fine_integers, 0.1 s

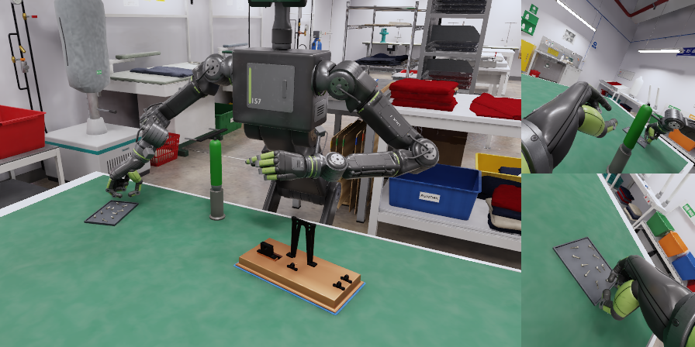R 414 -340 26, 0 0 -100, 64 -77 0, 6, tips 18 32 106, 18 63 108, 6 43 74, -10 40 66, -21 39 60. L 347 74 194, 16 -96 -22, -89 -5 -45, 9, tips 15 -30 124, 15 -64 125, 6 -44 74, -10 -40 66, -21 -39 59. Base. Camera 1270 567 562, -83 -42 -36, -46 89 1
41417,-34008,2568,-29481,-10742,-52,645,1790,3161,10625,1796,6283,10761,623,4330,7416,-996,4010,6600,-2141,3911,5976,34710,7431,19419,12328,-16952,15018,914,1548,-2983,12427,1501,-6431,12539,589,-4363,7441,-979,-4014,6581,-2071,-3903,5920,0,0,0

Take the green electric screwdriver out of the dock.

41395,-34006,2577,-29475,-10776,-43,689,1804,3158,10614,1798,6274,10754,617,4329,7368,-999,4010,6614,-2114,3914,5981,33470,5528,19294,13144,-15140,15718,924,1537,-2990,12427,1490,-6406,12543,581,-4357,7414,-978,-4014,6564,-2043,-3885,5852,4,-7,-1
